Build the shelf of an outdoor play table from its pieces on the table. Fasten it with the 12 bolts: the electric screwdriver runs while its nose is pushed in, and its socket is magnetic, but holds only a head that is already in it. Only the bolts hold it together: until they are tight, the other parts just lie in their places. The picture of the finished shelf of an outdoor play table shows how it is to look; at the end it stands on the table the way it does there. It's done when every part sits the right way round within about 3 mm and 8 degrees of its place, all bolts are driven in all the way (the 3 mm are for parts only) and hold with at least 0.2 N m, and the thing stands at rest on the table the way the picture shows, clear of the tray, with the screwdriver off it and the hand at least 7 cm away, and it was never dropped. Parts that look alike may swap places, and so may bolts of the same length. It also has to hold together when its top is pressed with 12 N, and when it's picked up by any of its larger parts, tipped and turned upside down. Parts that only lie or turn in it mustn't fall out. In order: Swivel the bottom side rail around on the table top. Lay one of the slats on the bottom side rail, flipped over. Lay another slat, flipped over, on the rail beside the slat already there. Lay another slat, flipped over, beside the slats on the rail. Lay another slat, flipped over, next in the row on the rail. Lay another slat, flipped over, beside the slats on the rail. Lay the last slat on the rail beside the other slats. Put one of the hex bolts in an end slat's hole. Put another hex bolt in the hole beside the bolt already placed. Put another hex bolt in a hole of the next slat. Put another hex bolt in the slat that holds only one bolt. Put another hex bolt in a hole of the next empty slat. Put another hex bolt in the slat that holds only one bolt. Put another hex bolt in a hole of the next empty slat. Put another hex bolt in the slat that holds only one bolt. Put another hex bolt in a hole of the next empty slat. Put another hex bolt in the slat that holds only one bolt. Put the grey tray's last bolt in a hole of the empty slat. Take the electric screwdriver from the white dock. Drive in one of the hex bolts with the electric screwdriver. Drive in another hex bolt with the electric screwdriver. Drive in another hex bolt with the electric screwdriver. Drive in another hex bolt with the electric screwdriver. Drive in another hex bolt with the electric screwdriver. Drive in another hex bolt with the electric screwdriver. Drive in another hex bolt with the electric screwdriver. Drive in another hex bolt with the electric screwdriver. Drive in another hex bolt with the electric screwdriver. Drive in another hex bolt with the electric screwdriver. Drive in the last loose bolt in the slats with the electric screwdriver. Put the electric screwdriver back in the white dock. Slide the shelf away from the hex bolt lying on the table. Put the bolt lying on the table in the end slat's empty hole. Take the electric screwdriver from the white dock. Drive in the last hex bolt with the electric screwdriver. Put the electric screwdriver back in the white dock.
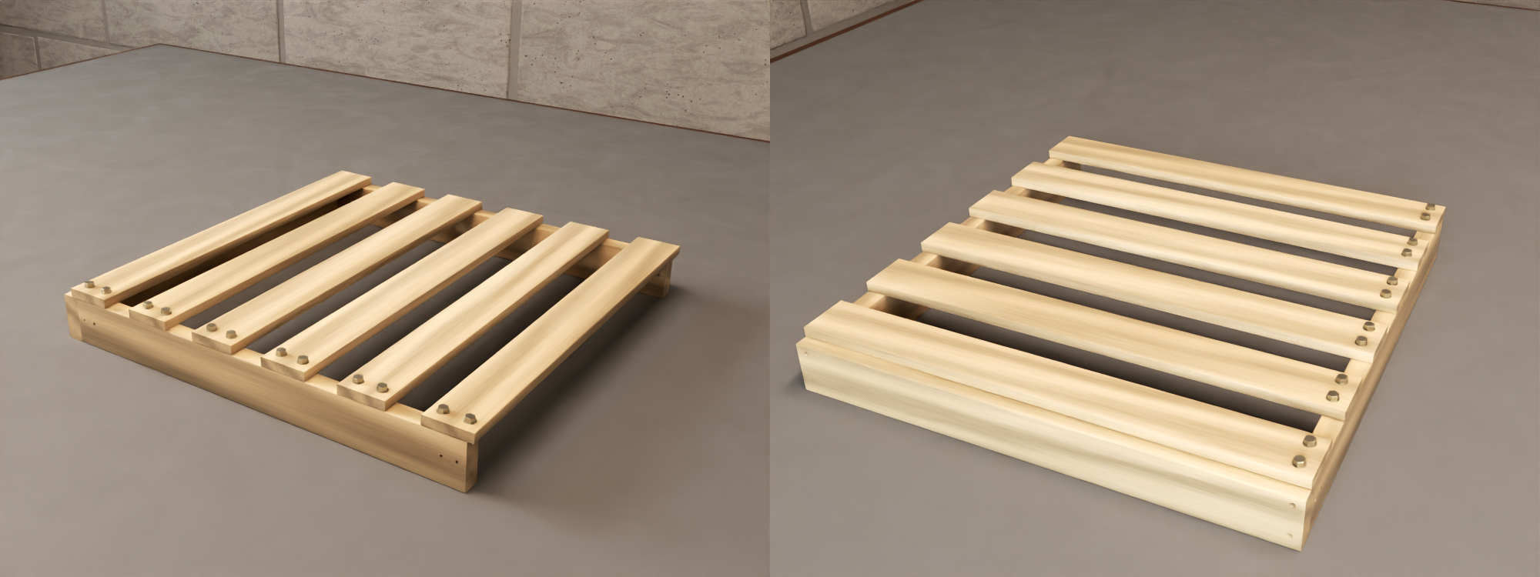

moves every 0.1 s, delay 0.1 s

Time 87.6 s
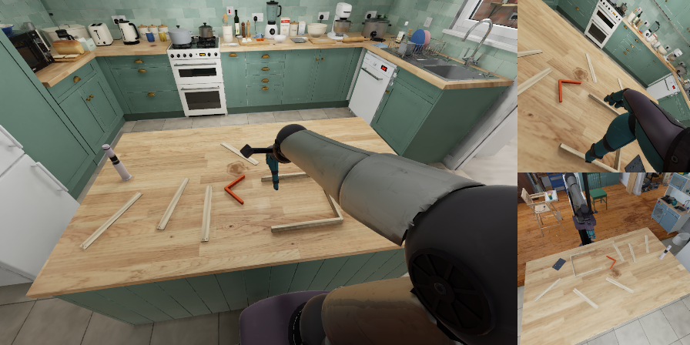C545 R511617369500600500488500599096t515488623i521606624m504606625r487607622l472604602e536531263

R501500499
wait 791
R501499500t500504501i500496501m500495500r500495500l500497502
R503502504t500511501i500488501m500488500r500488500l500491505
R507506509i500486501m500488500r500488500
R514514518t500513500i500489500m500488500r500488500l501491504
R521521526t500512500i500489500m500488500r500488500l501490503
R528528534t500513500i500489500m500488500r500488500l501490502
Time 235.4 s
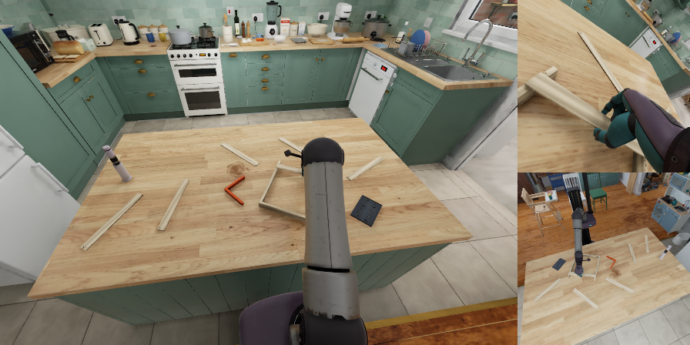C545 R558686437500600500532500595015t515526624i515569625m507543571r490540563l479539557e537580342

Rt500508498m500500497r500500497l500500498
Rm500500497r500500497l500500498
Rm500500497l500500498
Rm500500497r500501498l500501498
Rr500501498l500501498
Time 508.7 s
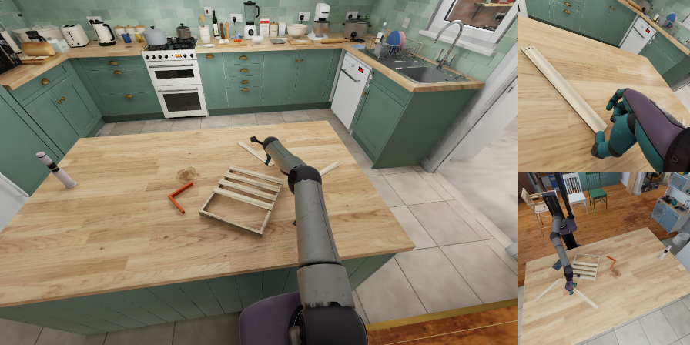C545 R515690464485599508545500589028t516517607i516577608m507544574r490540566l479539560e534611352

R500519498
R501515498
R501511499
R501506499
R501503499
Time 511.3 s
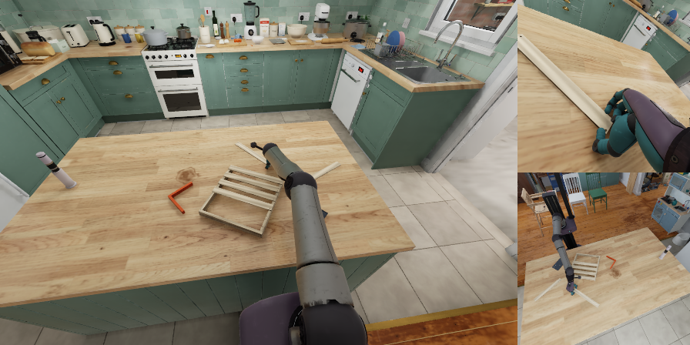C545 R515698464485599508546500589018t517523607i517568608m507544568r490540561l479539555e532618352

Rm500500497r500501497l500501498
Ri502491496m500500497l500501498
Rm500500497r500501498
R501499498m500501498r500501498l500501499
R505499497500498501500l500501499
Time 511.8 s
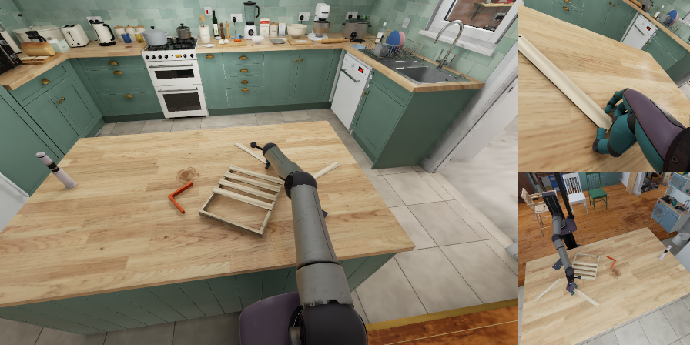C545 R515698463485599508546500589018t517523607i517568608m507544563r490541557l479541552e532618352

R511499496500496501500r500501499
R520498494500494500500r500501499l500501499
R528498491500492500500r499502499e533488498
R536498489500489500500i501492497
R540498488500488500500
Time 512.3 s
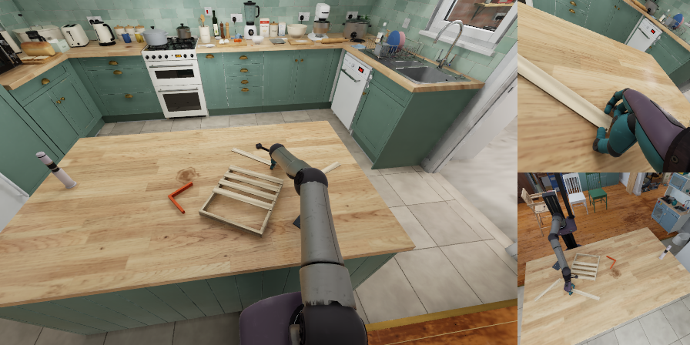C545 R524698461484599506537500593017t517524607i518567607m507545563r490543556l478542551e543613351

R542498488500487500500
R541499488500487501500
R541499488500487501500
R541499488500487501500
R542499488500487500500
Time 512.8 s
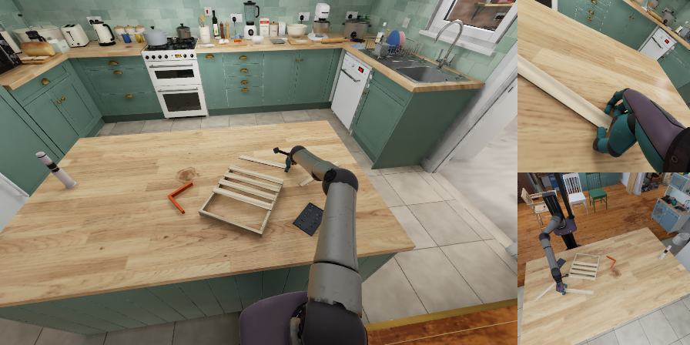C545 R542697456483599503518500598016t517525607i518567608m507545563r489543556l478542551e562611346

R541499488500488500500
R538499489500488500500
R534499490500489500500
R525500492500492500500
R517499495500495500500
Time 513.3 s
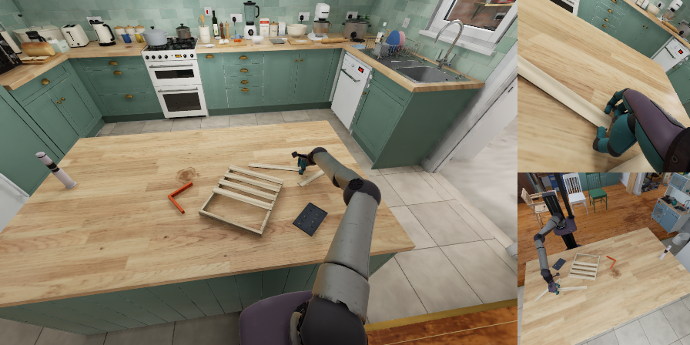C545 R557697452483599500502500600016t517525607i518568608m507545563r489543556l478542551e574616342

R508499497500497500500
hold
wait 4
Rt500503499i501495499
Rt500501500i500499500
Rt500498500i500502500
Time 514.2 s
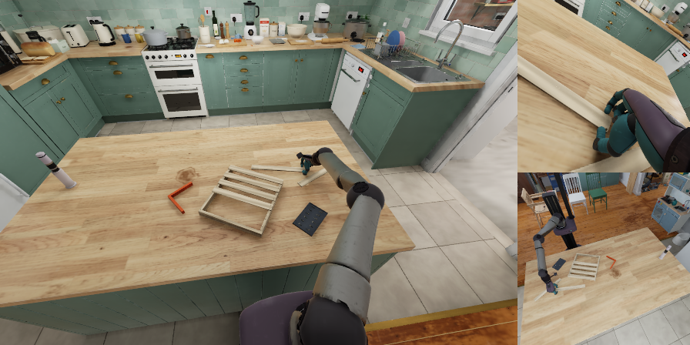C545 R560697451483599499498500600016t517525607i518567608m507545563r489543556l478542551e577618340

Rt499495501i499504500
Rt499492501i499510500m500499502r500499502l500499501
Rt499493500m500499506r500498504l500498504
R500499499t499496499m500498507r501497505l501497504
Rt500499499m500500506r500499506l501498505
